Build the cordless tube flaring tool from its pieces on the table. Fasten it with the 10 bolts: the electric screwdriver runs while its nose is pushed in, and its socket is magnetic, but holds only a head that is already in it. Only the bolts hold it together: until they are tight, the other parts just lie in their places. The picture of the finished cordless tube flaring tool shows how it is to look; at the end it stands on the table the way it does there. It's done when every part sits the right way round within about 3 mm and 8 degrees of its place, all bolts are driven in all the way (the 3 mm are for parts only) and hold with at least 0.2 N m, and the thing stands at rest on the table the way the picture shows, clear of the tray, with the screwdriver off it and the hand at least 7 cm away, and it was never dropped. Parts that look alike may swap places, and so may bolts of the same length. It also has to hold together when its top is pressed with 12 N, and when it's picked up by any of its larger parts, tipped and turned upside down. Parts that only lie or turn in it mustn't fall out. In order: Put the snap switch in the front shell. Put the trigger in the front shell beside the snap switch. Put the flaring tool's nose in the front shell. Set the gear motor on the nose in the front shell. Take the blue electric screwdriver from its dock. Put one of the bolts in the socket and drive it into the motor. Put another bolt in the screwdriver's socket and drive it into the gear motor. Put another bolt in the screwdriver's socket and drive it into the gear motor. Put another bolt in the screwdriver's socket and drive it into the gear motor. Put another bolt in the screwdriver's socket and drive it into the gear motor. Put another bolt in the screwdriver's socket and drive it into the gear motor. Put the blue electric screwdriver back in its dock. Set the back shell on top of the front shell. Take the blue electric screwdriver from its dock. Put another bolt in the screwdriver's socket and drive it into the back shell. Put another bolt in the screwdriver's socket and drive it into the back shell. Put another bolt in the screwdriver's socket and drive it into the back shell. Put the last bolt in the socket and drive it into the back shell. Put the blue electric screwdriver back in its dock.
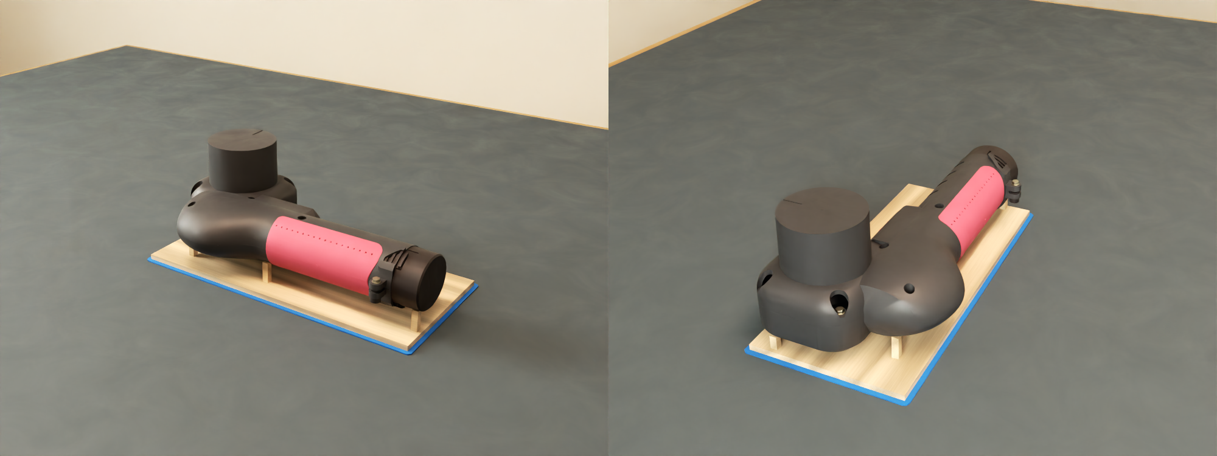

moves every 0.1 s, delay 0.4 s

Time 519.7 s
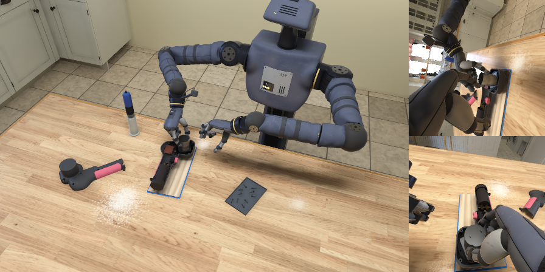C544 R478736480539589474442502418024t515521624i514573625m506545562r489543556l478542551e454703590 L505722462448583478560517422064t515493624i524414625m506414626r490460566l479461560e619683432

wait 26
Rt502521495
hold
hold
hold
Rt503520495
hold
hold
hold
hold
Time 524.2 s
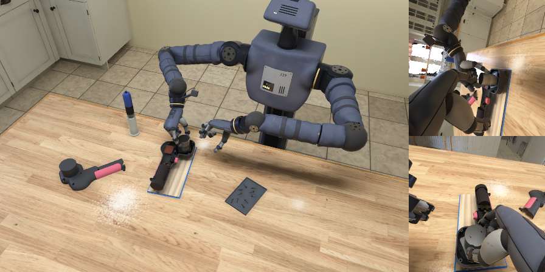C544 R479736480538589474442501418026t514519624i514576626m506545562r489543556l478542551e454703591 L505722463448583478560517422064t515493624i524414625m506414626r490460566l479461560e619683432

Rt501494500m500499508r501497505l501498506
Rm500499507r500499506l500499503
Rm500500505
Rr500500504l500500502
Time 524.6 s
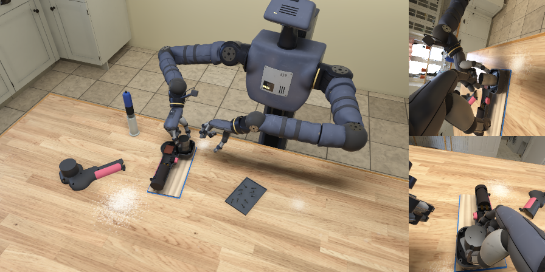C544 R478735480538589474442501418035t514513624i515581626m506544564r490542557l478541552e454703590 L505722463448583478560517422064t515493624i524414625m506414626r490460566l479461560e619683432

hold
Rm500500501r500500502
Rl500500502
Rr500500501
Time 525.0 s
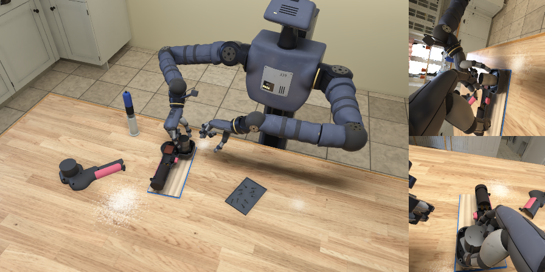C544 R478736480539589474442501418040t515509624i515584626m506543573r490540564l478540556e454703590 L505722463448583478560517422064t515493624i524414625m506414626r490460566l479461560e619683432

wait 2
R500498500l501499501
R499494500
R498489501
R497486501
R497485502
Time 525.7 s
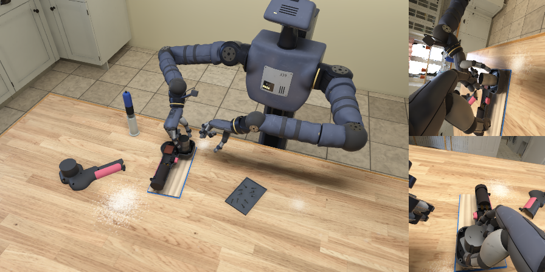C544 R478736480539589474442501418040t515509624i515584626m506543574r490540566l478540559e454703590 L505722463448583478560517422064t515493624i524414625m506414626r490460566l479461560e619683432

R497485502
R498486502
R498489501
R499492501
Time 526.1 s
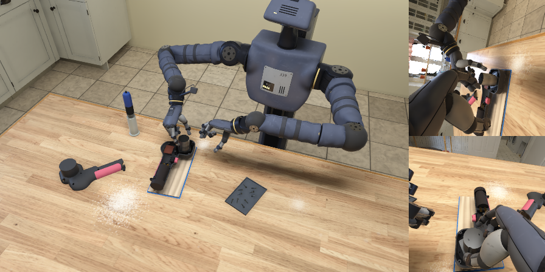C544 R478731480538589474442501418040t515509624i515584626m506543574r490540566l479539560e454702590 L505722463448583478560517422064t515493624i524414625m506414626r490460566l479461560e619683432

hold
R500499500
hold
hold
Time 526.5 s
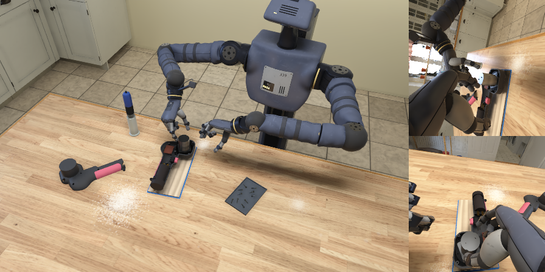C544 R476725481538589474442501418040t515509624i515584626m506543574r490540566l479539560e453699591 L505722463448583478560517422064t515493624i524414625m506414626r490460566l479461560e619683432

hold
hold
hold
hold
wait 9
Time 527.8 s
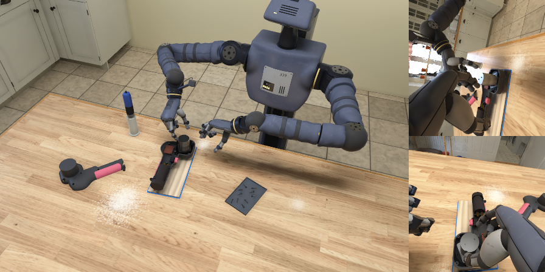C544 R476725481539589474442501418040t515509624i515584626m506543574r490540566l479539560e453699591 L505722463448583478560517422064t515493624i524414625m506414626r490460566l479461560e619683432

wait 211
R500498500
R501494500
R501488500
R500481500
R499477501
R499477501
R500480500
R501484500
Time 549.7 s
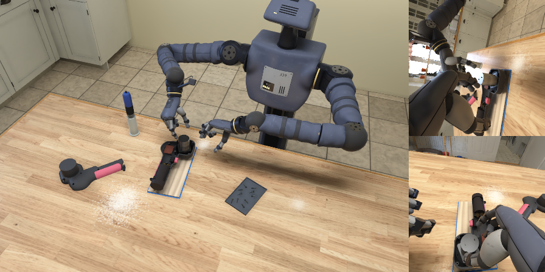C544 R476721481538589474442501418040t515509624i515584626m506543574r490540566l479539560e453699589 L505722463448583478560517422064t515493624i524414625m506414626r490460566l479461560e619683432

R501489500
hold
hold
hold
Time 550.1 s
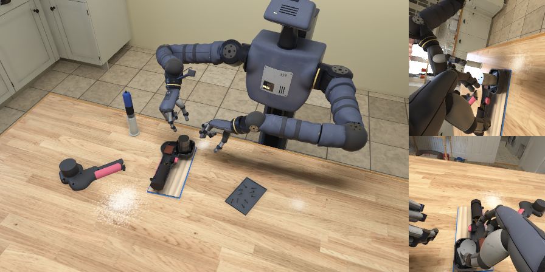C544 R476712481538589474442501418040t515509624i515584626m506543574r490540566l479539560e452699586 L505722463448583478560517422064t515493624i524414625m506414626r490460566l479461560e619683432

hold
hold
B499500500
R501500499 L501500499 B491500504
R503499497 L504500498500499500500 B478500510
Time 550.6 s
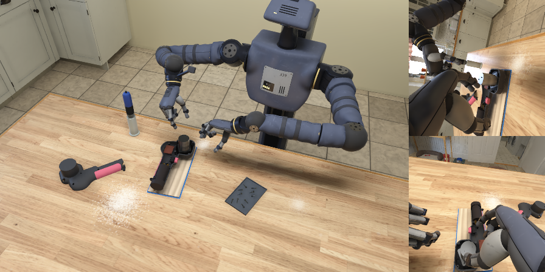C544 R476710481539589474442501418040t515509624i515584626m506543574r490540566l479539560e452700586 L505722463448583478560517422064t515493624i524414625m506414626r490460566l479461560e619683432

R507498495499498500500 L508498497500498500500 B463499516
R509497494499497501500 L510497497499498500500 B452499520
R508498494 L510498496499498500500 B446499522
R504499496500499500500 L506500497500498500500 B447499522
R501500498 B453499520
